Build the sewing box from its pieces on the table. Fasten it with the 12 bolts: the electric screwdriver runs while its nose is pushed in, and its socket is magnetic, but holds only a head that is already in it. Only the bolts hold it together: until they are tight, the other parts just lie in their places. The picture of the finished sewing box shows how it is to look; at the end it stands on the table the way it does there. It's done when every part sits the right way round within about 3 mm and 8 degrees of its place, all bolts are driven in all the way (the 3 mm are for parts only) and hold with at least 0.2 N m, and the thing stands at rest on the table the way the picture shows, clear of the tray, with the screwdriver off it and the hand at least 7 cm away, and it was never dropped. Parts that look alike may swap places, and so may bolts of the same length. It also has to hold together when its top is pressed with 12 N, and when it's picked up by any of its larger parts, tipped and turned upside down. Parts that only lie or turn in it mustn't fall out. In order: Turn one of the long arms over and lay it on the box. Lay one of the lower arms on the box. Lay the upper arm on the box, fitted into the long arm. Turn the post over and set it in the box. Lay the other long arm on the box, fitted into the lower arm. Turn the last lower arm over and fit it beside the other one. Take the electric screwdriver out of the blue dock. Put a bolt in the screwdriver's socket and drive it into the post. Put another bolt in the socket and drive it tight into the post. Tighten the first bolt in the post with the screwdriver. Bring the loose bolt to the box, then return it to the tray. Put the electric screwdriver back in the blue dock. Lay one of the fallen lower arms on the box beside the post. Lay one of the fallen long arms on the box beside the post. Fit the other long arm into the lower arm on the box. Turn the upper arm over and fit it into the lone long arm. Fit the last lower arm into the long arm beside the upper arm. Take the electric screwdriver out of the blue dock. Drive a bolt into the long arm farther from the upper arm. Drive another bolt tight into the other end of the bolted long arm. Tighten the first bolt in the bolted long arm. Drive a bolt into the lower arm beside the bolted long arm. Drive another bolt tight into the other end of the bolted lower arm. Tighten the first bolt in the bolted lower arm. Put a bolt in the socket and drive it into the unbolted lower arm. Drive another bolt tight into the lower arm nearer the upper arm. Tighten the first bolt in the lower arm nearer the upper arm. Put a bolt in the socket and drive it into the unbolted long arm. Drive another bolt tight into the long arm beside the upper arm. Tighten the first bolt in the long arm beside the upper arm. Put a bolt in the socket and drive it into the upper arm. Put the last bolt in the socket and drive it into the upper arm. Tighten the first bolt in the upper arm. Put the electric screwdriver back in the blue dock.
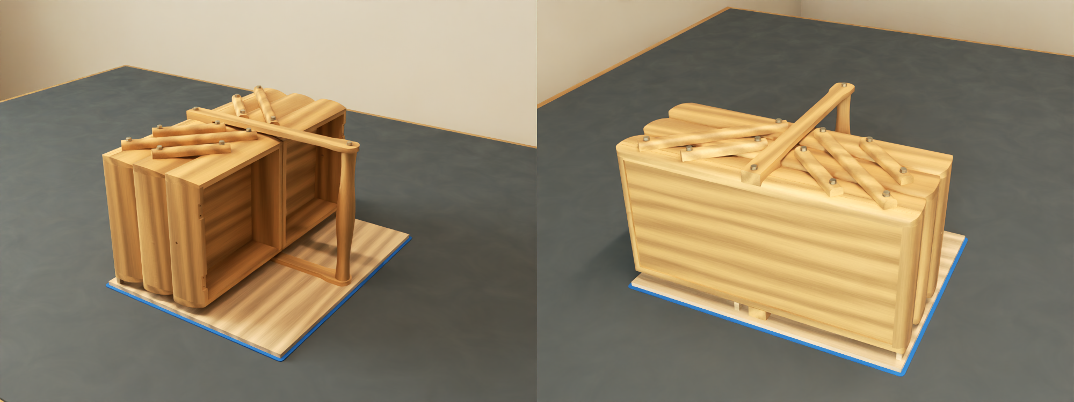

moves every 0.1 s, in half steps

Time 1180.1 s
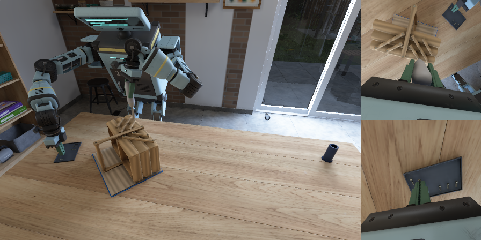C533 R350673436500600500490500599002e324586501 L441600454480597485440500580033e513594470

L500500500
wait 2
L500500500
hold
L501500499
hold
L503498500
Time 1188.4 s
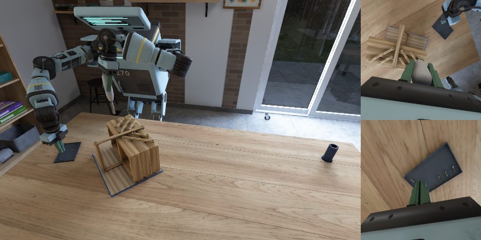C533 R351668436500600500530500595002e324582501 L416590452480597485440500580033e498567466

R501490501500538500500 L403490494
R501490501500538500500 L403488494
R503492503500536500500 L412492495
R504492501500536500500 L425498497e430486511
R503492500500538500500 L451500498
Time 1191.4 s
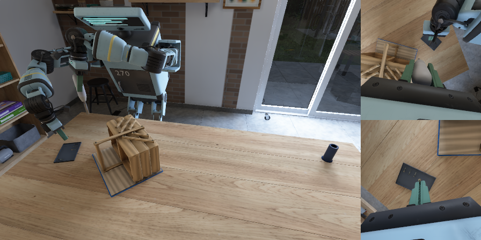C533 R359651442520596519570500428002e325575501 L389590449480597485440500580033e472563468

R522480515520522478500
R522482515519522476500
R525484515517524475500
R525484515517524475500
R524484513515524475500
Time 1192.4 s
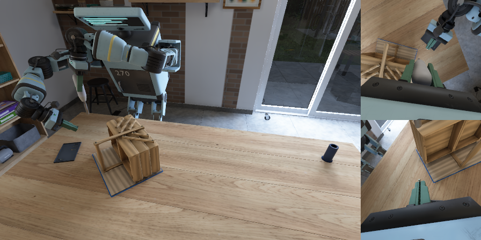C533 R372642449569568525534500406002e315583507 L389590449480597485440500580033e472563467

R527486510508524470500
R525486509506524469500
R525484506505522470500
R528488506505522470500
R527486505502524470500
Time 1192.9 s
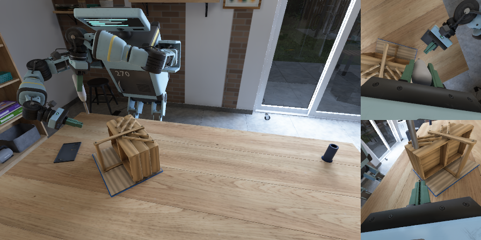C533 R380638452588545512513500401002e307590514 L389589449480597485440500580033e471563467

R525486503502524470500
R524484502499524470500
R525486500499524470500
R524486499496522470500
R524486499495522472500
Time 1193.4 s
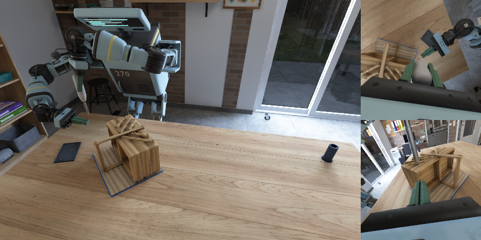C533 R387634452598519491491499400002e301600523 L389590449480597485440500580033e471563467

R523486498496520476500
R524486496498516480500
R520488498497510489500
R514492497497504494500
R507496499
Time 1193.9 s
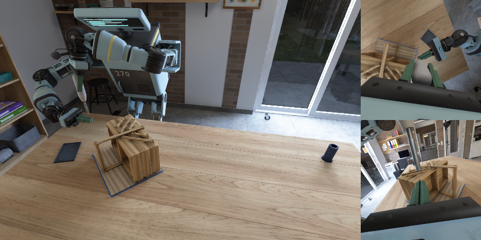C533 R392631451598503478478499402002e301607527 L389590449480597485440500580033e471563467

hold
hold
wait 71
L501500501
L506508506
L510516507e514504497
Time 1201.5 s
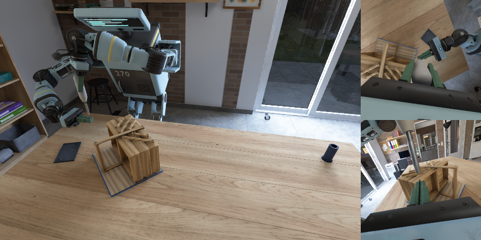C533 R393631451598503478478499402002e301607526 L389591450480597485440500580033e472564467

L508518503
L503514500
R501504501 L501522501
L499514501
L500512500
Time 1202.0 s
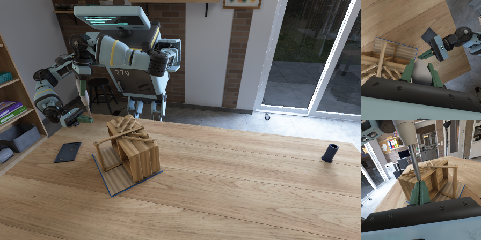C533 R393631451598504478478499402002e302607527 L390596450480597485440500580033e474566467

L501512501
L501512501
R501494499500500497500 L500512500
L500512500
R500494500 L500512500
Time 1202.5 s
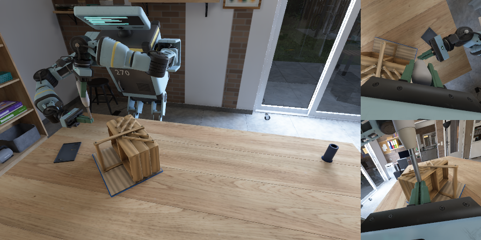C533 R393631451598503478478500402002e302607527 L390597450479597485440500580033e475567466

L501510501
L501508501
hold
L500508500
R500496500499500499507
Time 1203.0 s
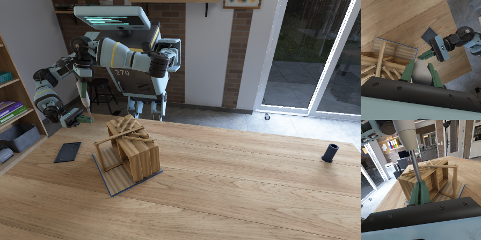C533 R393631451597504478478500402002e302607527 L390598450480597485439500580033e475567466

hold
hold
R500494500
hold
R500496500
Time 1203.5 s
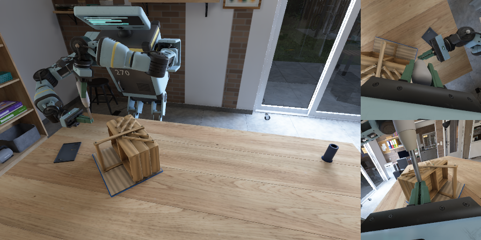C533 R393631451597504477477499403002e302607527 L390598450480597484439500579033e475567466

hold
hold
hold
hold
hold
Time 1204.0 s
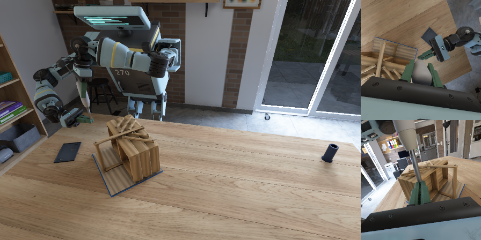C533 R393631451597503478478499403003e302607527 L390598450480597485439500580033e475567466

hold
hold
L501500501
L501494501
L499494501
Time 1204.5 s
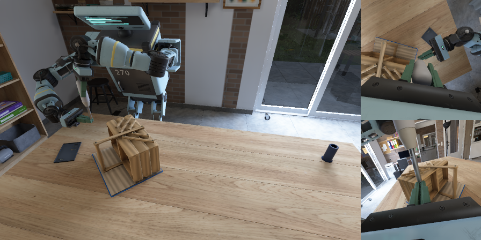C533 R393631451598503478478499402002e302607527 L390596450480597485440500580033e475567466

R500498500500500500523 L499500501
R500500500
hold
hold
hold
hold
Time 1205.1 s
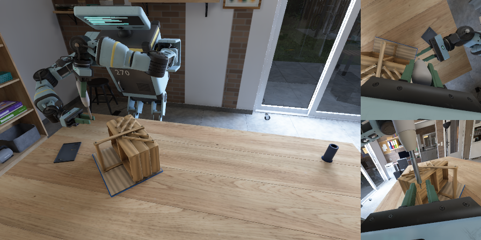C533 R393631451597503478478499402025e302607527 L390597450480597485440500580033e474567466

L500494500
R496502501 L500480500
R491502503 L503466500
R483500505501498501500 L518464496
R474500508501496504500 L538474491
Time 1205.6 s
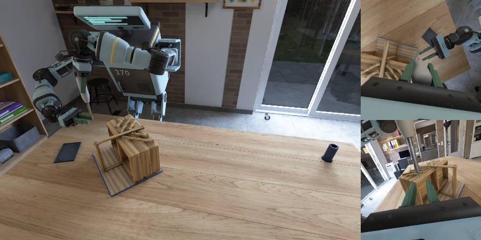C533 R390631452598504479479500402025e301606527 L393591450480597485440500580033e475564467

R472504508503492511500 L561486480
R473506509504486518500 L580498473
R476506509504480524500 L588504471e579510496
R479508509504478527500 L590504472
R480508508502476528500 L590502475
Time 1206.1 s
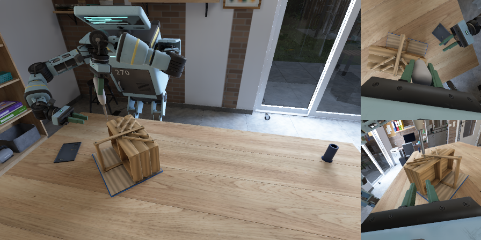C533 R383633454597524495495499400025e299597525 L415591443480597485440500580033e494567466

R479510509502476531500 L591504476
R477510508499476531500 L588504476
R476510507498476530500 L584506478e570508516
R476510507498476530500 L564508483
R476510507497476531503 L544510488
